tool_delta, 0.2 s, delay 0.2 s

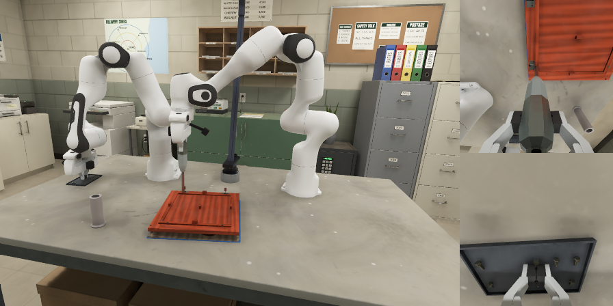R -723 478 1267, 0 100 0, 16 0 99, 2. L -184 255 1044, -1 100 -1, -4 -1 -100, 34. Camera 494, 1 25 97, 100 -3 0

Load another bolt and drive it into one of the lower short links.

R491492472500494513499 L512505461500500500466
